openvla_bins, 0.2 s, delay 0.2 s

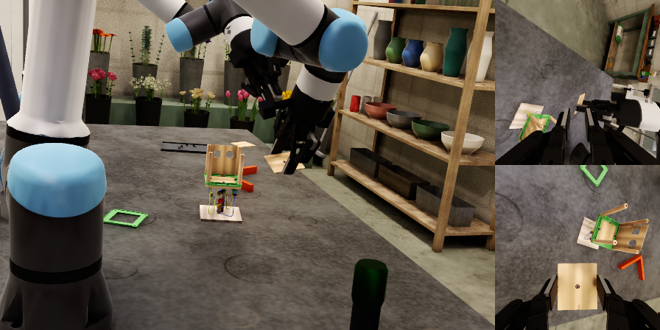R 73 -19 1153, -34 78 52, -34 -62 71, 55. L 51 -155 1274, 37 84 -38, 47 -53 -71, 22. Camera 439, 10 -96 -26

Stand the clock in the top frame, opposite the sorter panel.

131 115 136 125 159 169 150 128 128 128 128 128 128 57
